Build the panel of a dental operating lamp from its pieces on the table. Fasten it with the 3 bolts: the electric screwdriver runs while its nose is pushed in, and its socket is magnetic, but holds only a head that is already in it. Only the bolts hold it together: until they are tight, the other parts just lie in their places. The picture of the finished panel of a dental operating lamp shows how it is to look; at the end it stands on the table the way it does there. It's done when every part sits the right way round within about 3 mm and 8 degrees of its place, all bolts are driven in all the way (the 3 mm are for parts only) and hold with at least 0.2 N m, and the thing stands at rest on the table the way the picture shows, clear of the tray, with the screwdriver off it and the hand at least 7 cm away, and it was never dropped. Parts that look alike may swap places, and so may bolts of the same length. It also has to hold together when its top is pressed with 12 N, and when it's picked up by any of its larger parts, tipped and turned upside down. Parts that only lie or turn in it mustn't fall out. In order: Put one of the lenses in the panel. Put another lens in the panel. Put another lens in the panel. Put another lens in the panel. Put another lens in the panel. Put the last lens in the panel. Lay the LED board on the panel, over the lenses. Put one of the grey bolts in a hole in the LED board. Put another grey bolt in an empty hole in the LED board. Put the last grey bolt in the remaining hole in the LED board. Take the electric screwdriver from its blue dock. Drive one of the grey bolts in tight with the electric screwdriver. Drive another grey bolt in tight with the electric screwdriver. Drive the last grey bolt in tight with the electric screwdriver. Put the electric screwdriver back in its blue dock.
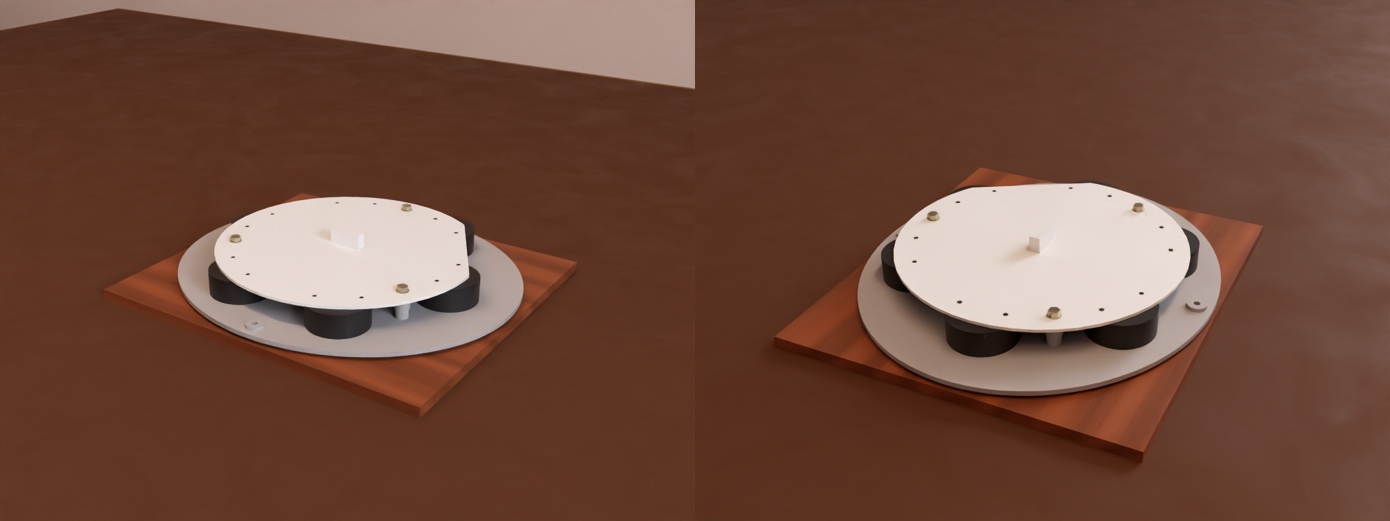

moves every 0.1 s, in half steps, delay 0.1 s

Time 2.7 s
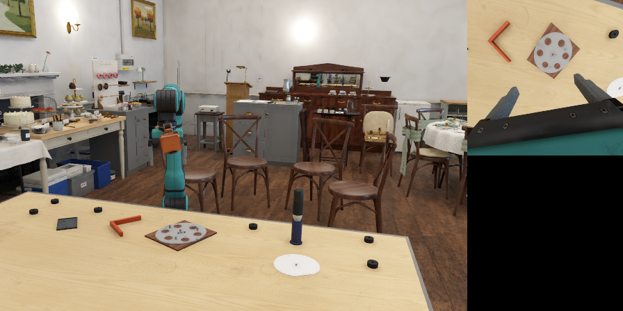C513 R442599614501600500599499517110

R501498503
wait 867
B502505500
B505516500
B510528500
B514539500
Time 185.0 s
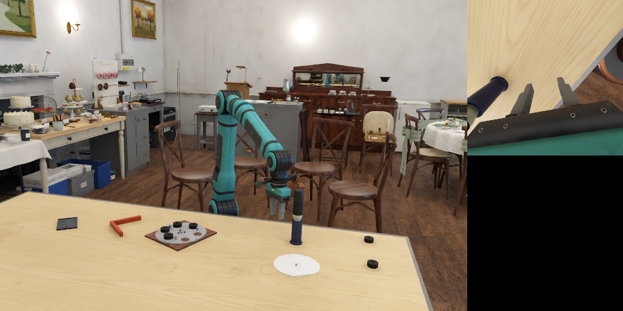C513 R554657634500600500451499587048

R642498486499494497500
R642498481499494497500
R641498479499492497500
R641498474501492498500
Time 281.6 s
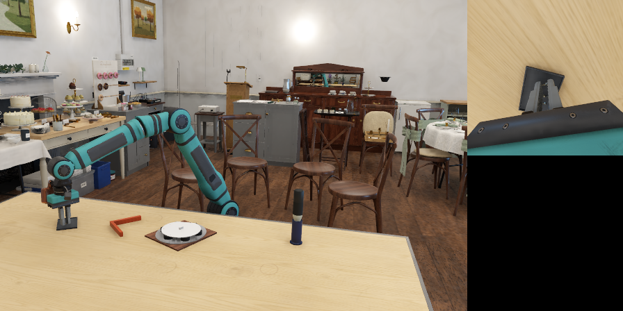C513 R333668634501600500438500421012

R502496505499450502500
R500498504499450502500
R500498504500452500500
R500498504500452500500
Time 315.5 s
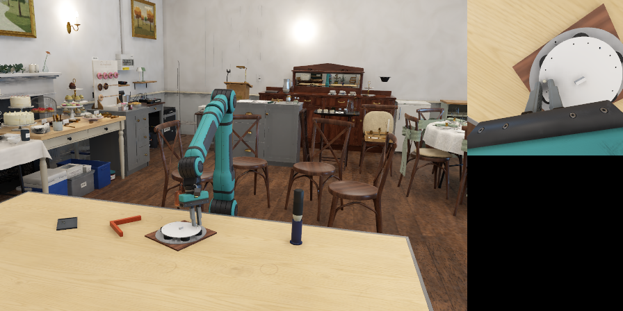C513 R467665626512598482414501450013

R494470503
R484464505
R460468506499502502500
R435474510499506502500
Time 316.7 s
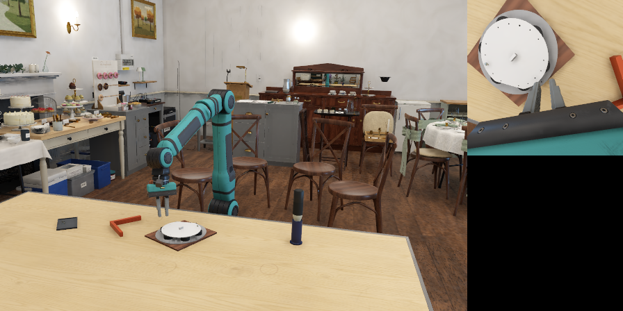C513 R430657631506598484404501471018

R359498521507538504500
R357498520508540502500
R357498520508538502500
R357498520508538502500
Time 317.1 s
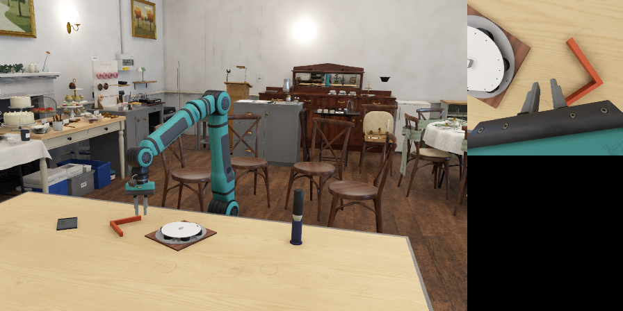C513 R404657634502599487400501495022

R359498521508538502500
R360498520508538502500
R359498521509538500500
R359498521507538499505
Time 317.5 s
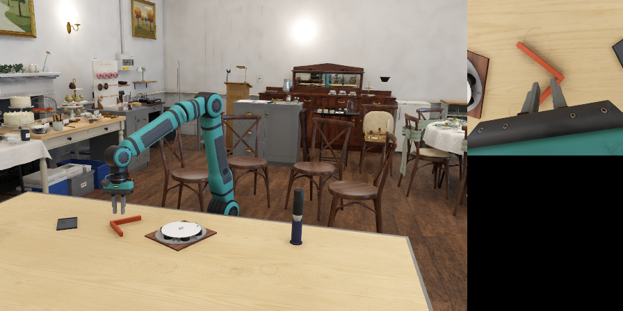C513 R381657637500600491401501515022

R361498522507538499500
R362498521507538499503
R363498522507538499500
R363500522507536499500
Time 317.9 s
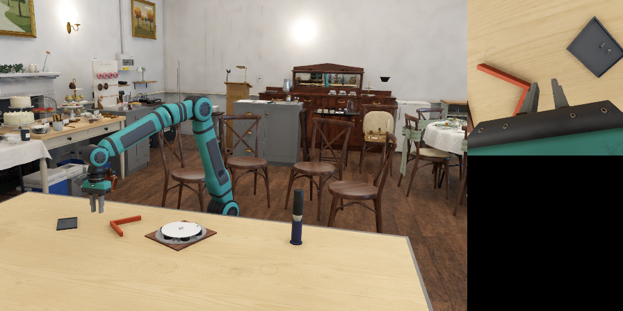C513 R358657640500600496407501536025

R365504522505532498500
R368508522505526498500
R383520519503518499500
R403530516502512501500
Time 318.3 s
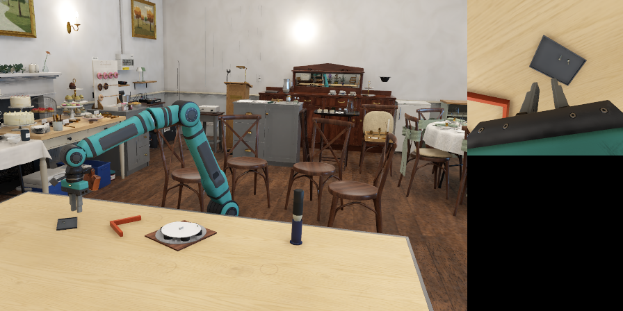C513 R336659643501600499414501552025

R437534511
R465530506
R487520502
hold
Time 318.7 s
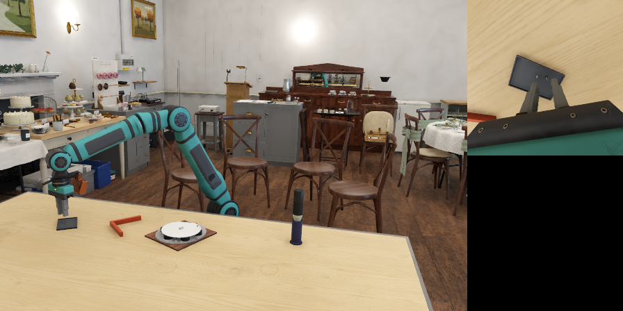C513 R326664645501600500416501555025

hold
hold
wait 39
R501498503500500500497
R503502506500492500508
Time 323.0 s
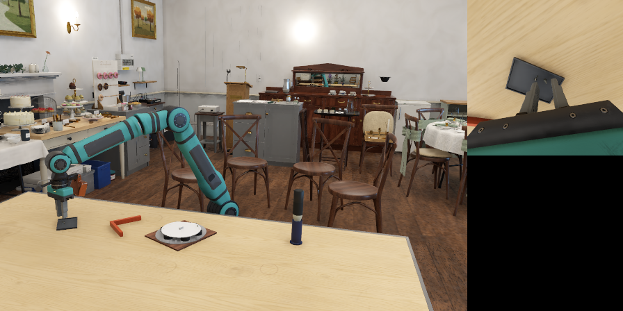C513 R326665645500600500417500555025

R507506513500484500500
R507512513500484500497
R504514509
R503514504500496500497
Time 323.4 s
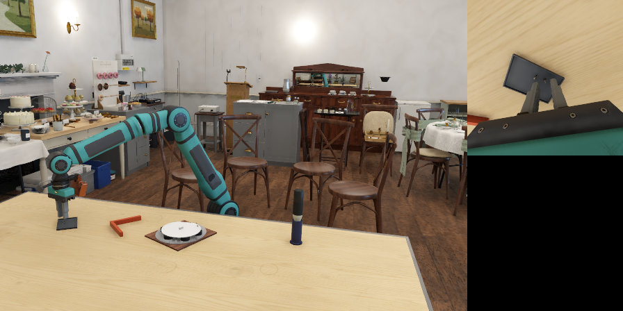C513 R326667646500600500413501550020

R503514504
R503512504500498500497
R501510503
R500508500500500500497
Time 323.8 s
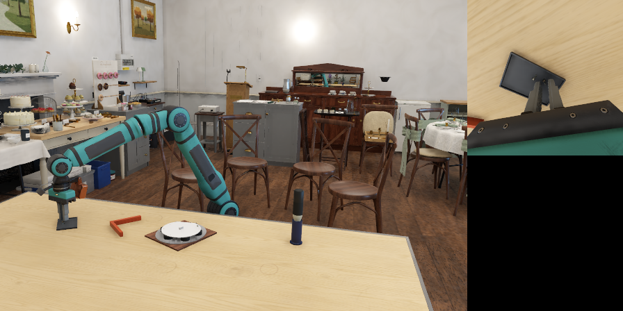C513 R326669646501600500412501548014

R500504500
R502502501
hold
R502500501498500499497
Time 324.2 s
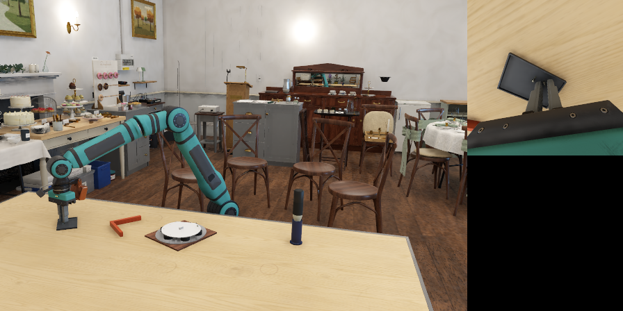C513 R326671646501600500412501548011

hold
R501498503500500500497
R501498503
hold
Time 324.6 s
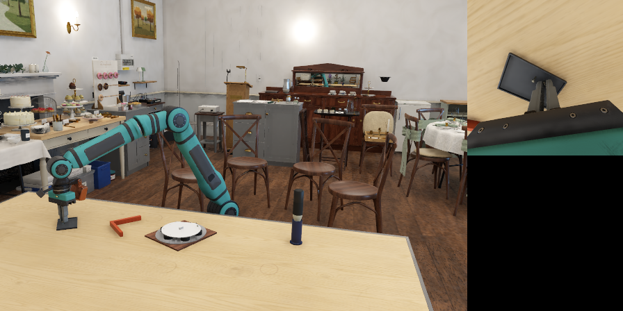C513 R326671646501600500412501548006

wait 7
R502490501
R501486503
R501484503500496500500
R501486503500490500500
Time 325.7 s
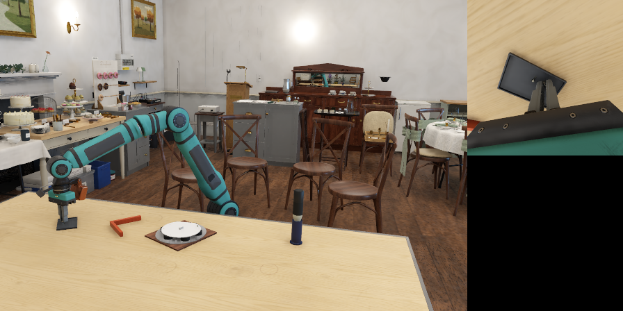C513 R326670646501600500412501548006

R502490501500480500500
R502492501500472500500
R503492504500464500500
R502492505499458502500
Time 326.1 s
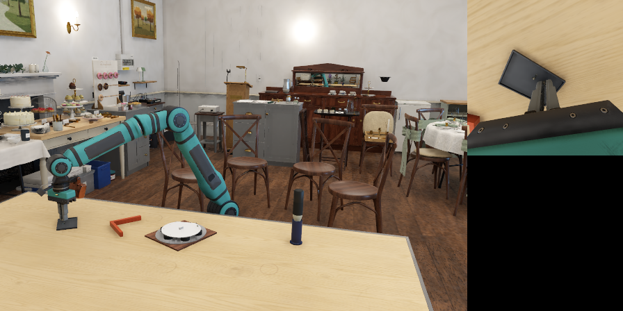C513 R326669646501600500407501538006

R502494505497454501500
R502494505500452500500
R502496505500450500500
R502496505500450500500
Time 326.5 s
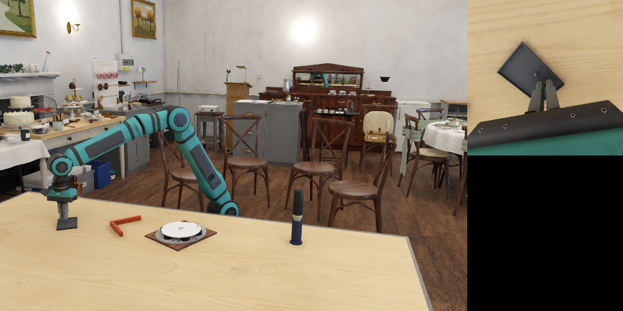C513 R326668647501600500401501513006

R502498505500452500500
R502498505500452500500
R503500504500454500500
R503500504500458500500
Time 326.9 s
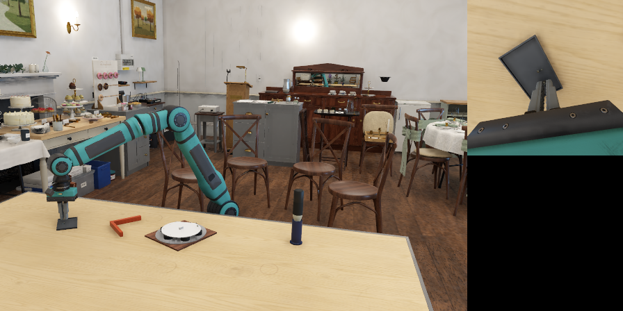C513 R326668647501600500401501489006

R501500503499466502500
R501502503499474502500
R501504503499482502500
R502506501
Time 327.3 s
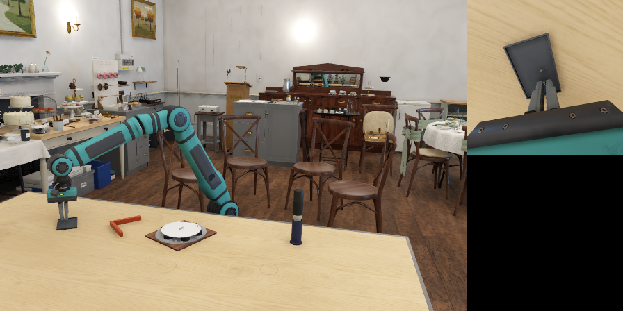C513 R326669647500600500405500468006

R502508501
R502506501500498500506
R501504503
hold
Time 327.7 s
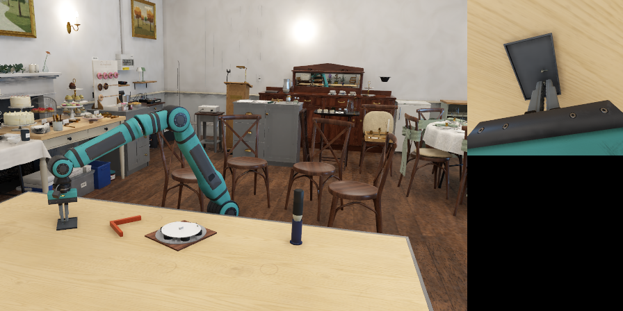C513 R326671647500600500407500463012

hold
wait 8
R502492501
R502486501
R502478501502500501500
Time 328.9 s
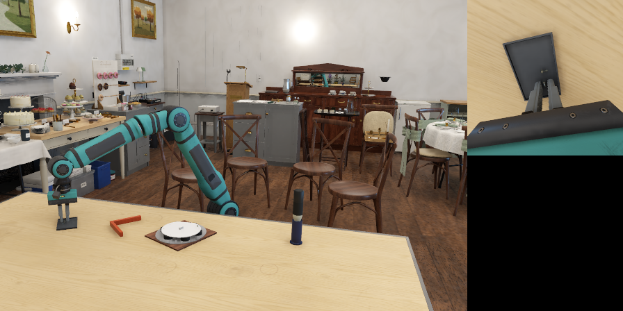C513 R326671647500600500407500463012

R502474501506500501500
R502474501513500505500
R499476502522500510500
R501476503530500512500
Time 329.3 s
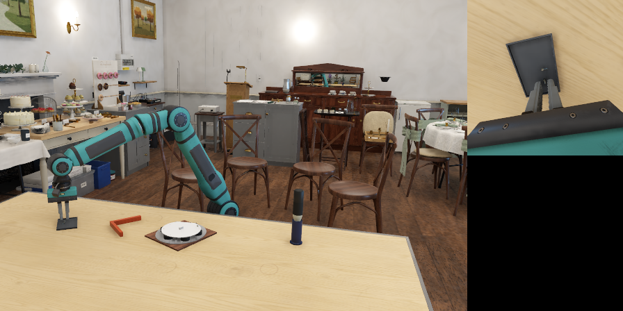C513 R326667647499600504407500463012

R502474501537500516500
R502474501542500516500
R502474501543500517500
R502472501543500517500
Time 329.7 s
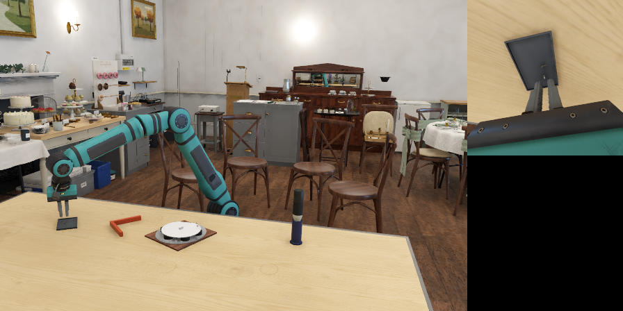C513 R327664647491597524407501463012

R502470501545500518500
R502472501545500518500
R502474501545500518500
R502474501544500519500
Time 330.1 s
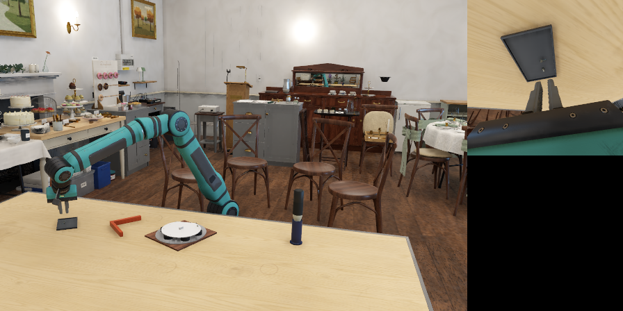C513 R326660647482586547407501463012

R502472501544500519500
R503474499541500517500
R500476500535500515500
R501478503528500511500
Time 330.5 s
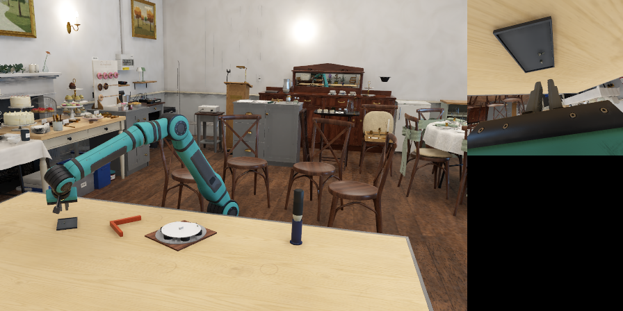C513 R327656647474571566407500463012

R500480504521500507500
R500484504513500505500
hold
hold
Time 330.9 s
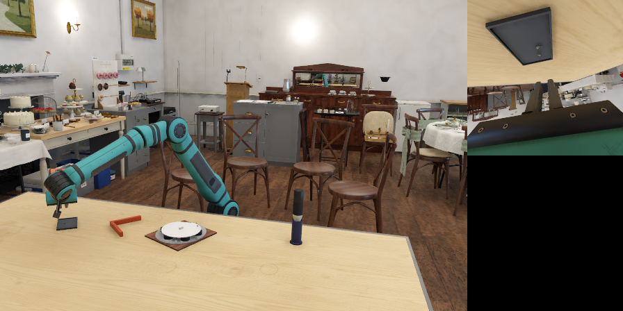C513 R326654647471561574407501463012

hold
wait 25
R501502503
R503508504
R501524503500502500500
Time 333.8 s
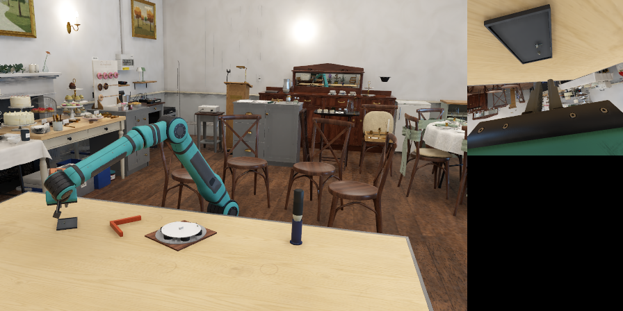C513 R326654648471561574407501463012

R502538501
R500550500500502500500
R500554500500502500500
R502546501
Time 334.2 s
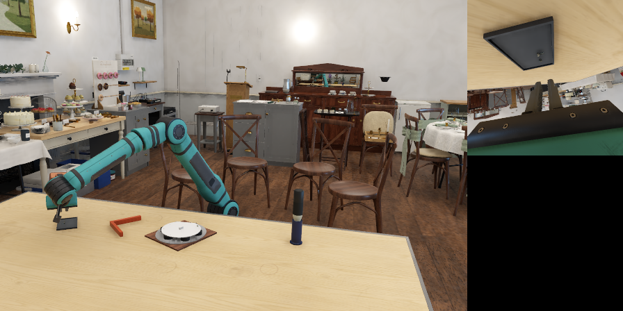C513 R326660648472561574407501464012

R501534503500502500500
R501518503
R501508503
hold
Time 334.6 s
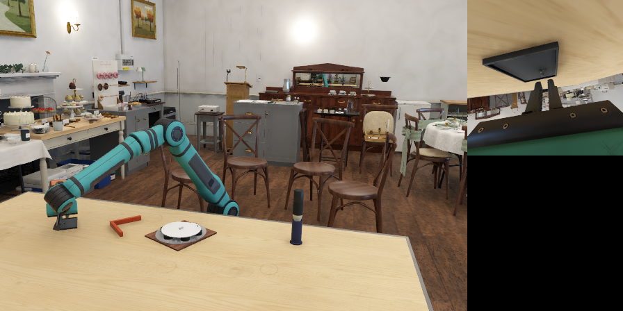C513 R326666648473561575406501465012

R502498501
hold
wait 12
R502500501
R502502501
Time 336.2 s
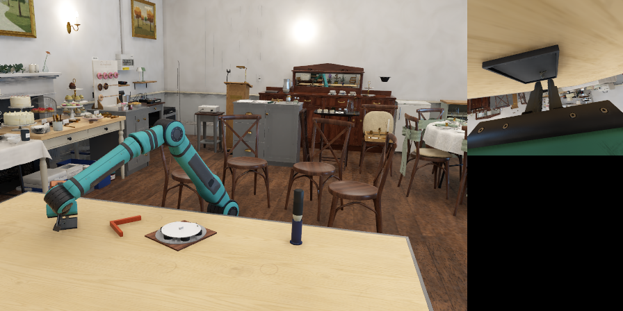C513 R326667648473561575406501465012

R502506501
R501508503
R501508503
R501506503
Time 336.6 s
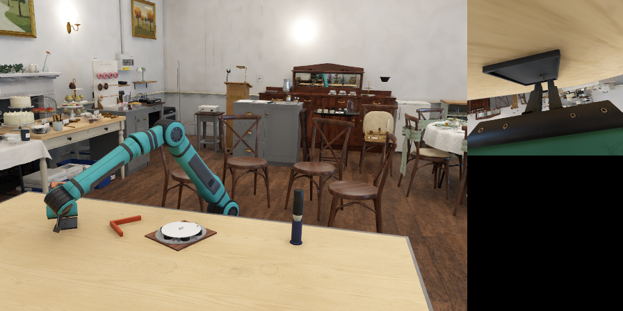C513 R326668648473561575406501465012

R502504501
R502504501
R502502501500500500488
hold
